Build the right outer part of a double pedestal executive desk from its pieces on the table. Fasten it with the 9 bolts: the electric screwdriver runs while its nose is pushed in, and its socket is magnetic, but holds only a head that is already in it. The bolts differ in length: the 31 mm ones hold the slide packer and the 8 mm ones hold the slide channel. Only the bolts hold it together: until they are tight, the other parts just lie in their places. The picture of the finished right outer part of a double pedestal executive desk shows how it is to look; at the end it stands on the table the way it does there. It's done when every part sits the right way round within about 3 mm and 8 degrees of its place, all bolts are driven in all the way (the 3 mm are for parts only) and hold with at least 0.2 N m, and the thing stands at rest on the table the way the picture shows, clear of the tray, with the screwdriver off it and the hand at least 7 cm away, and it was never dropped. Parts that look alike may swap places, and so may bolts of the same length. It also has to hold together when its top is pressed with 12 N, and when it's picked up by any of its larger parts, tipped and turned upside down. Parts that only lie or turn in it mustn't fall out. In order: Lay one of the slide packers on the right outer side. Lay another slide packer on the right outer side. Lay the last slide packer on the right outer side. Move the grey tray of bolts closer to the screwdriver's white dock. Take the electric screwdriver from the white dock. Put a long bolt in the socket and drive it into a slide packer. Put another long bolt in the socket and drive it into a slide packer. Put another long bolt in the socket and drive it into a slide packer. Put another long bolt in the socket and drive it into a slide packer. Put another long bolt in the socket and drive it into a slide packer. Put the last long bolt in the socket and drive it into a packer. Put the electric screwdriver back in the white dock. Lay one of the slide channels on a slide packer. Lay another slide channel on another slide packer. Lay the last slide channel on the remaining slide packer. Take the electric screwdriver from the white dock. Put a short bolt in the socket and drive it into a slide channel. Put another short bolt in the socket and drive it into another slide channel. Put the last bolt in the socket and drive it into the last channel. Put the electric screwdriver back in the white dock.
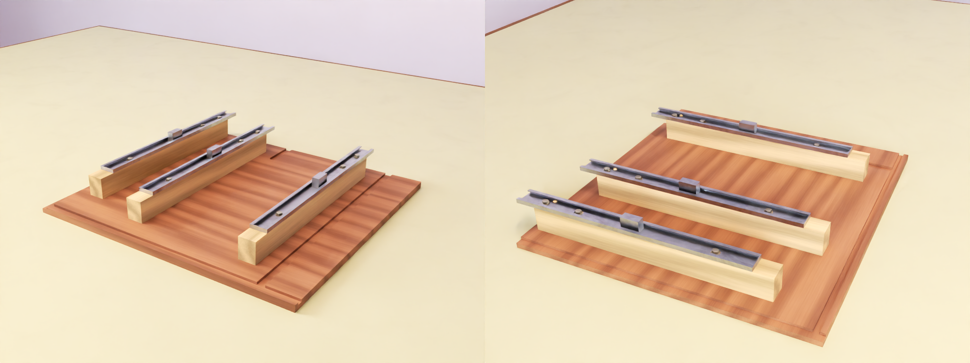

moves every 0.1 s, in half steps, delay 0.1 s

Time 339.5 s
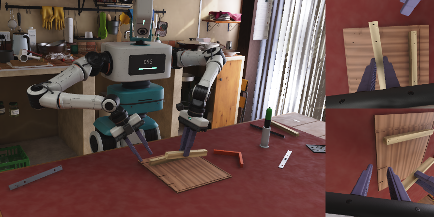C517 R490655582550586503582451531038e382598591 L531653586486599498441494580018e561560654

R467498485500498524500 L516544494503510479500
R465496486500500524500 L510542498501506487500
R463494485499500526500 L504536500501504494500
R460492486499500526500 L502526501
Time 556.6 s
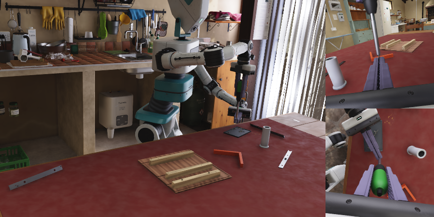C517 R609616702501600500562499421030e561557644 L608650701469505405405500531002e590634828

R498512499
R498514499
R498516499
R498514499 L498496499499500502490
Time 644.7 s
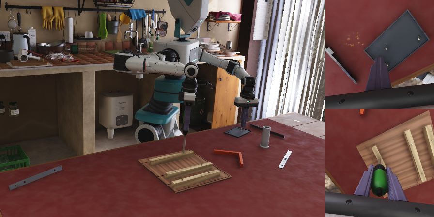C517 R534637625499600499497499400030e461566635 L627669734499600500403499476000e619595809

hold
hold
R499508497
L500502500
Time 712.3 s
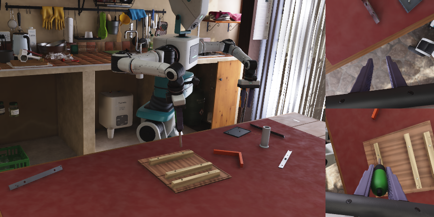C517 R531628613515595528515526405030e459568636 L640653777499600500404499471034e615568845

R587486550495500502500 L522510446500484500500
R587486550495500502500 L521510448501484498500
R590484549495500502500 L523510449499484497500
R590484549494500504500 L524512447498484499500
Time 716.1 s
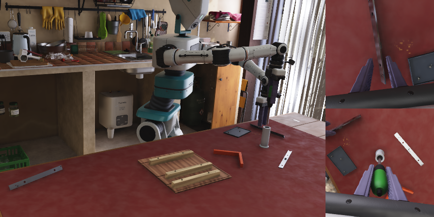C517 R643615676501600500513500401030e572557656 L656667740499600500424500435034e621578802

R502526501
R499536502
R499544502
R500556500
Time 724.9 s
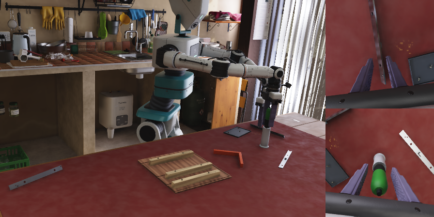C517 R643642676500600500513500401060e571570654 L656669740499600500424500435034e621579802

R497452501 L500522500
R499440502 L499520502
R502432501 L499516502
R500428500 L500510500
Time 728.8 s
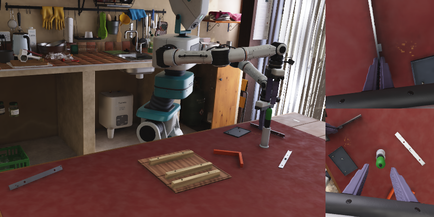C517 R641613677502600504511504401034e568557650 L656672739499600500424500435004e621580802

R453484521524512496500 L485444493495496502500
R447486524527514495500 L470442484489492506500
R444492527528514495500 L450448475485488509500
R444498527528514495500 L433460468481484509500
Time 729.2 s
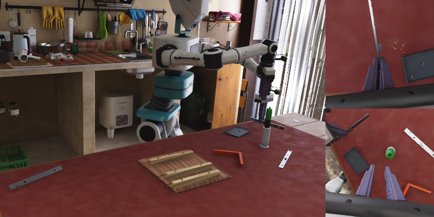C517 R630610682508597521501521402026e556561637 L651660737498600494427494432004e622574809

R444506527529514498500 L423470461477482512500
R445516525529514498500e430528455 L418472458474482514500
R445526524529514498500 L415476455473482516500
R443534525531514499500 L415478455475480517500
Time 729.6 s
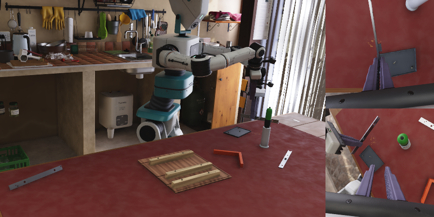C517 R618612687514590540492542409026e540567627 L634653728492596475438475426004e622574818

R443542525530512501500 L417476456475480517500
R444548523529512500500 L419472457474482519500
R448550523529510500500 L418472458474484519500
R458548520524508500500 L417474456476484520500
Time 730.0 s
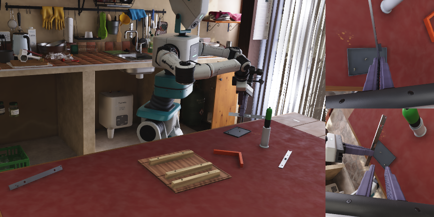C517 R605622693520579558484561422026e522575622 L615648718485588455454453425004e621578824

R469544519517506501500 L421474456478484521500
R480538520513504501500 L427474458478484519500
R490528517508504501500 L435478464479488517500
R498518514504502500500 L450482475484492515500
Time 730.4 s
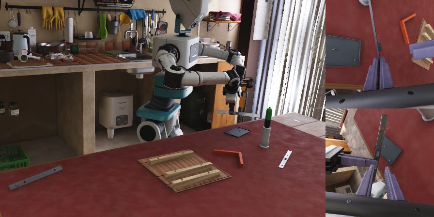C517 R599631697522572566480570431026e516579621 L598642708480576438471435430004e620583825

R501514512 L467488485490494508500
R505510509 L484496493496496505500
R504506506 L493500497
R501504503
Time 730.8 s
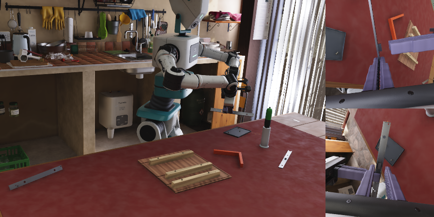C517 R600633699523571567480571432026e517580622 L592640705478571433478429433004e619585825

hold
L500500500498500499500
hold
hold
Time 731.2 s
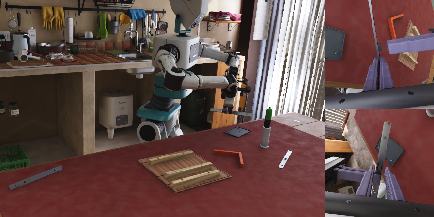C517 R600634700523571567480571432026e517580622 L592640705478570432477429433004e619585825

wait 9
R501502503
R503508508499500502500
R504512511498502504500
R506512511
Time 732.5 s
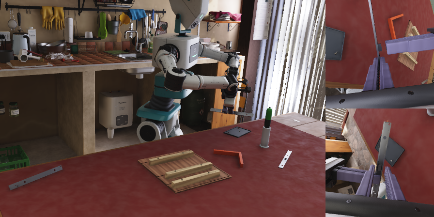C517 R600635701522571566479570432026e519581622 L592640705478570432478429433004e619585825

R506510511499502502500
R503508508
R502506505
hold
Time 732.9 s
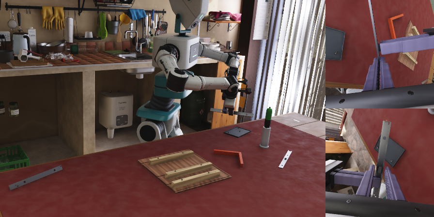C517 R601637703522572566478570432026e521581623 L592640705478570432477429433004e619585825

R501502503
R502502501500500500474
hold
hold
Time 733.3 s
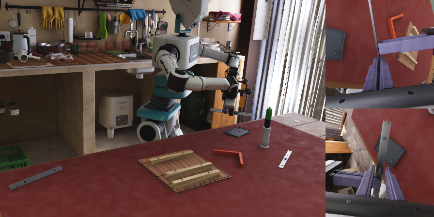C517 R602638703522572566478570432024e521582623 L592640705478570432477429433004e619585825

hold
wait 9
L502500501500500500526
hold
hold
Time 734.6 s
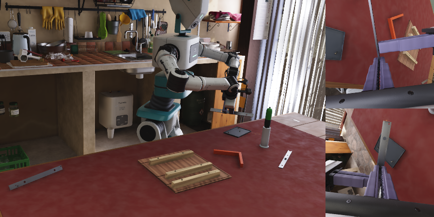C517 R602638703522572566477570432007e521582623 L592640705477570432477429433008e619585825

hold
hold
L504484515
L512462536e499468537
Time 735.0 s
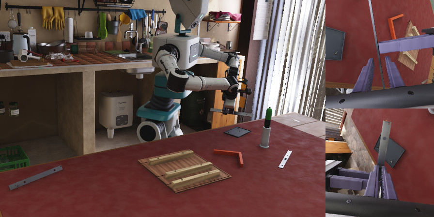C517 R602638703522572566478570432007e521582623 L592639706477570433477429433030e619585826

R495500496 L516460542501502498500
R491502485496498498500 L512478532
R484506467493494497500 L510494526503504497500
R478508446491492496500 L514500528507504494500
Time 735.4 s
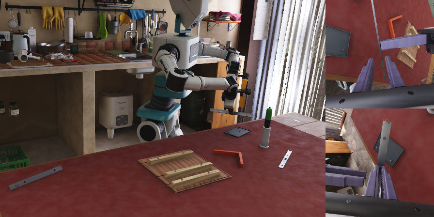C517 R600638701522573565479568430007e518581622 L595633713478571433476430433030e618579834

R467510428486490496500 L517500534508506493500
R458512413482488496500 L522500539506508492500
R453514404480486495500 L524504544507510490500
R453516400482484496500 L526510549510510487500
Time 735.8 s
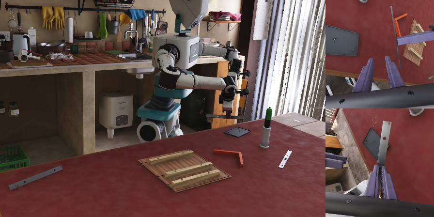C517 R592641684520579558487561421007e507577621 L599633722479576438468435431030e617577840

R456516399482484496500 L528512550513512486500
R458516400480484495500 L528514550512512488500
R455514401480484495500 L527514552512512488500
R454512402481484498500 L527512552512514488500
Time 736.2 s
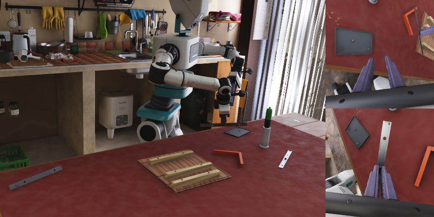C517 R582644661517586548500549413007e497572621 L605636733482582446456444429030e615575845

R456512403481484498500 L527512552512514488500
R457514401481484498500 L530514551512512488500
R458516400481484498500 L530514551514512489500e493484515
R458516400483484499500 L527514552514514489500
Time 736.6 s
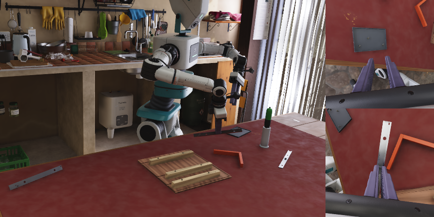C517 R573647640513592538512536408007e490569622 L612639744485588456444456430030e613572849

R456516399482482501500 L527514552514514489500
R455516401480482500500 L527514552514514489500
R455514401480482500500e486502502 L526512554511514490500
R452512397482484501500 L525512555513514491500e490492517
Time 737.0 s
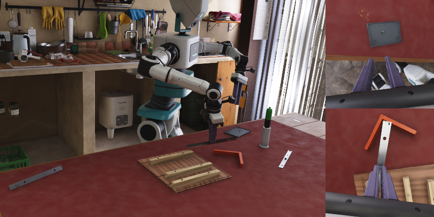C517 R563650617509596526525524406007e487568622 L618642756488594467433468433030e611571853

R454512398484484502500e495502502 L525512555515514491500
R455514401482482501500 L524514553513514491500e493490510
R457516401481480503500 L524516553513516491500
R457512401483482503500 L524510553513516491500
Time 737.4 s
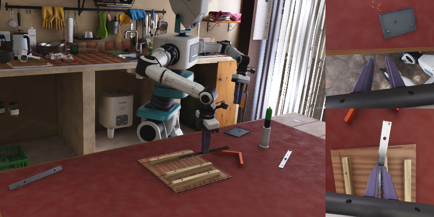C517 R552653595506599515537512408007e487568622 L623644768492597477424479438030e609569856

R460516405483482503500 L521514556514514493500
R463516407483484503500 L521512556514514493500
R469516422485486504500 L522510554514514493500
R478518442489490504500 L522510549514514493500
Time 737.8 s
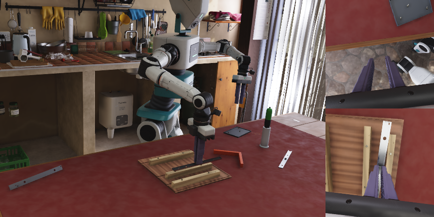C517 R543657574502600505549503413007e491570622 L628647780496599488417490446030e606569859

R486518463493494501500 L520510544513512495500
R493520481 L515506540511510496500
R498518495 L513504534508510497500
R500512500 L511504529508508497500
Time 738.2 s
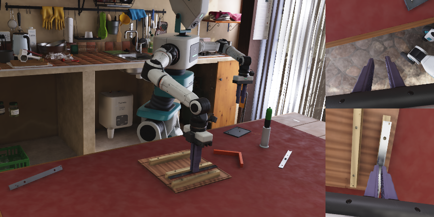C517 R541661567501600501552500415007e494572621 L632649790499600497412497453030e605569861

R500510500 L507504519505504498500
R501508503 L503502508
R501504503 L499500502
hold
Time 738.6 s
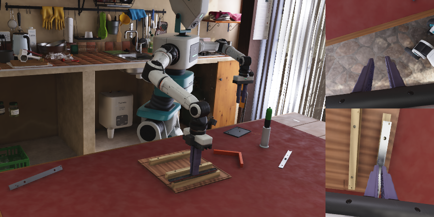C517 R541663568501600500552500415007e494573621 L633649793499600500411499455030e604569862

hold
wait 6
R500502500
R498506499
R497508501
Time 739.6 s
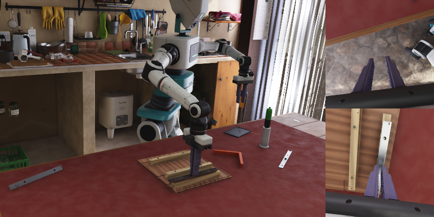C517 R541663568501600500552500415007e494573621 L633649793499600500411499455030e604569862

R499506502
R500504500
R500504500
R500504500
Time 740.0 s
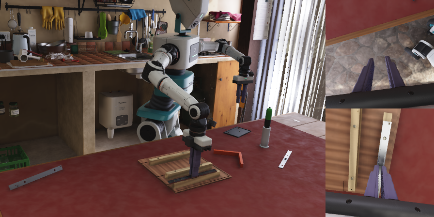C517 R540665568501600500552500415007e494573621 L633649793499600500411499455030e604569862

R498502499
R499502497499498502500
R503502499
hold
